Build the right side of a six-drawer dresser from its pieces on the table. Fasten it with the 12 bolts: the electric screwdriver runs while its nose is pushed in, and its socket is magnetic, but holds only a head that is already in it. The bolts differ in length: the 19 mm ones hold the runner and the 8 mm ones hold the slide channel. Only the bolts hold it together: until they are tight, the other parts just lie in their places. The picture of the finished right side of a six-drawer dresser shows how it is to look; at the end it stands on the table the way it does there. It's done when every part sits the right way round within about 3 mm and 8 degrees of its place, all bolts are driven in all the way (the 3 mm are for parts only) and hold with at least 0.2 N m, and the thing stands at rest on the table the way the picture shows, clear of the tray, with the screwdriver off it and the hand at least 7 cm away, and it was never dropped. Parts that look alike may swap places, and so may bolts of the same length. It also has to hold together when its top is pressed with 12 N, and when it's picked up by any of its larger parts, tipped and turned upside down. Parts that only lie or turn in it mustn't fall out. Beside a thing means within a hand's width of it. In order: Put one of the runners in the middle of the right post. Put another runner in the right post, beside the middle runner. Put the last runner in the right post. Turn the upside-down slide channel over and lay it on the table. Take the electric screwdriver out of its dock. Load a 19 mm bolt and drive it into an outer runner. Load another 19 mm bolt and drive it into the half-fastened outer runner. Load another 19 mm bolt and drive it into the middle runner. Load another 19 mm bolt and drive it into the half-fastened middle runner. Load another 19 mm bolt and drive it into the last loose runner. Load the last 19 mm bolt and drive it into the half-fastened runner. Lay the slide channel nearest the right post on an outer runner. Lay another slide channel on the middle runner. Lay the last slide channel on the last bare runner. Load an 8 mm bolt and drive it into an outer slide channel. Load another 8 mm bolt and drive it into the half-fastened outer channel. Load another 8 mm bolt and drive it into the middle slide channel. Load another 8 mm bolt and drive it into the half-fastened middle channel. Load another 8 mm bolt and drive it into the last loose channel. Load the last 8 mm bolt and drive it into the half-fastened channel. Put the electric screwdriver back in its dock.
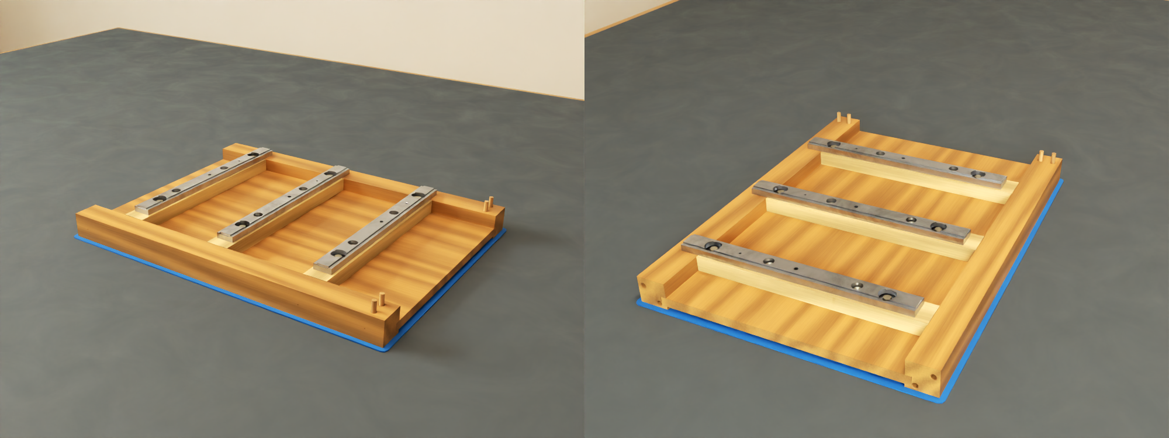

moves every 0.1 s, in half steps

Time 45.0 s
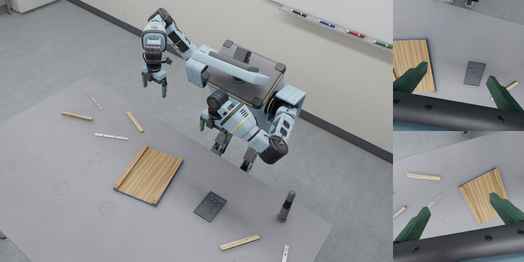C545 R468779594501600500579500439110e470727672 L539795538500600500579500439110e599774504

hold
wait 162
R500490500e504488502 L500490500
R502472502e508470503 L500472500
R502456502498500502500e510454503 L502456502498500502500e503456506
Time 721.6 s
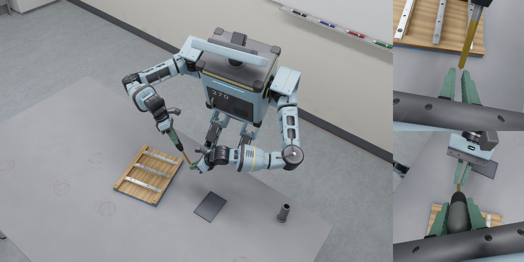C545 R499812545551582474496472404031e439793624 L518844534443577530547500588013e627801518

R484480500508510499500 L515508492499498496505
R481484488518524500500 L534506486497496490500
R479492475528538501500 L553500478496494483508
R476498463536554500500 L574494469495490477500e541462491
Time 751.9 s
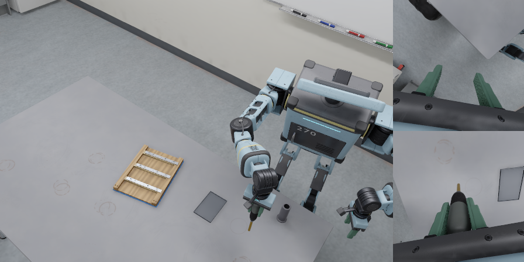C545 R581810451501600500412501547031e568770525 L683831449500600500514500599060e759777460

R548478532e480494514 L537444491
R563472542e478476517 L546430488
R575466547e482464516 L552420488
R576466550e488456513 L554420487
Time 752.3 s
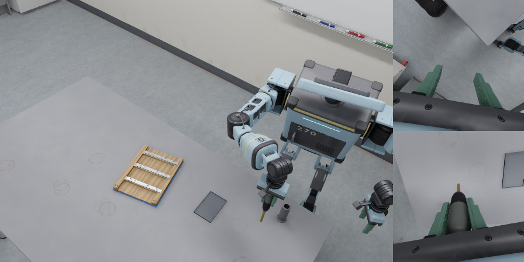C545 R595804460500600500412501547031e563766528 L694815446500600500514500599060e767771463

R576472552502496498500e493464509 L552424488
R576472552500488500500 L544432489
R578482554500478500500e502480500 L531452494
R580484552500470500500e508468499 L519470494
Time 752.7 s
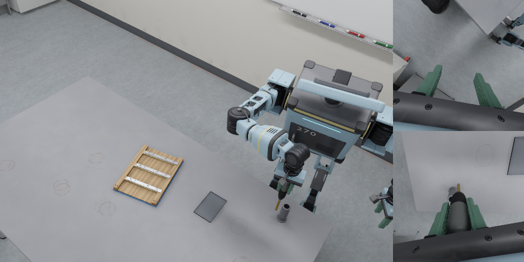C545 R612799472500600500407500536031e563760530 L702802444500600500514500599060e773767467

R576490552500466500500 L508488497
R567492545500468500500
R547498530500476500500
R528496518500484500500 L500500500
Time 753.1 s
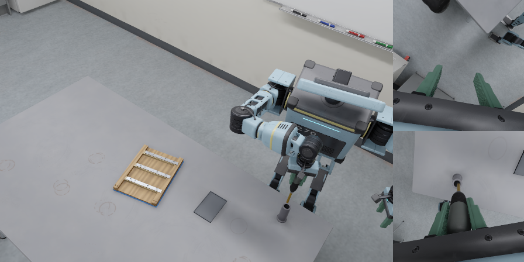C545 R625798480500600499401500515031e565757528 L703801444500600500514500599060e774766467

hold
hold
hold
hold
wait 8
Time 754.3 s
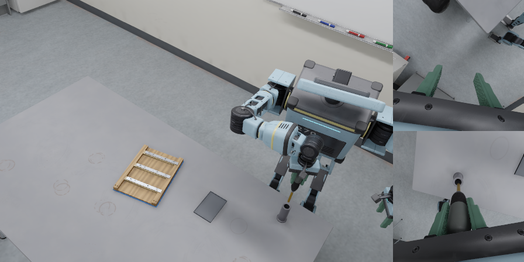C545 R625798481500600499401500514031e566757528 L703801444500600500514500599060e774766468

R502502500
R502510500
R500522498
R498536498
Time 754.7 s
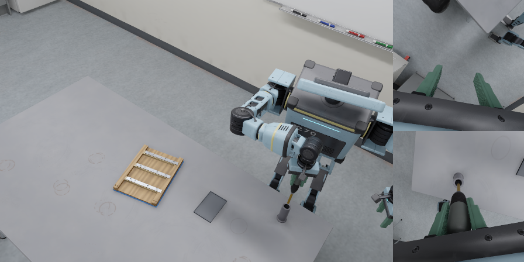C545 R625800481500600499401500514031e566758528 L703801444500600500514500599060e774766468

R498546498
R500550500
R500552500
R502550500
